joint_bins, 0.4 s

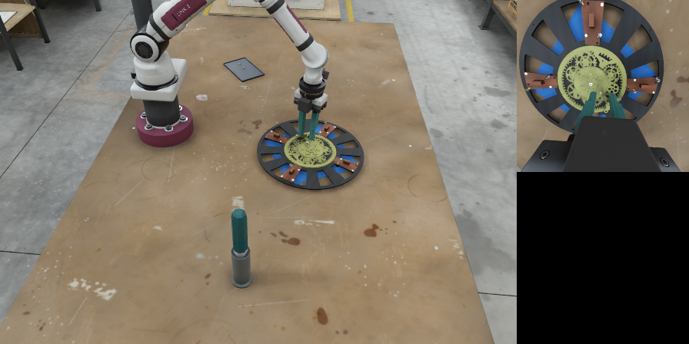R joints 5 44 95 -13 48 102, 432 -37 811, -1 0 -100, -87 49 0, 24. Camera 385 -996 1563, -7 72 -69, 100 10 0

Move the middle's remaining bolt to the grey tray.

128 129 126 127 128 15 77
